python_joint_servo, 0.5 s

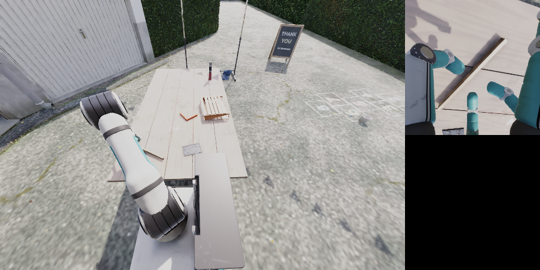R joints 55 46 89 6 38 71, 430 -508 896, 12 -7 -99, -65 -76 -2, 46, tips 0 -31 132, 113 -36 129, 18 25 132, -18 25 132, -112 -36 130. Torso joints 723. Base. Head -92 49. Camera -61 106 1667, -2 -66 -75, -100 3 0
arm.servo_j([0.965, 0.810, 1.548, 0.097, 0.656, 1.240])
arm.gripper.move(0.046)
arm.move_thumb(0.000, -0.031, 0.132)
arm.move_index(0.113, -0.036, 0.129)
arm.move_middle(0.018, 0.025, 0.132)
arm.move_ring(-0.018, 0.025, 0.132)
arm.move_little(-0.112, -0.036, 0.130)
torso.move(0.723)
base.move(0.000, 0.000, 0.000)
head.move(-1.605, 0.850)

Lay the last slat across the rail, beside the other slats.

arm.servo_j([1.059, 0.860, 1.615, 0.443, 0.405, 0.657])
arm.move_little(-0.114, -0.037, 0.128)
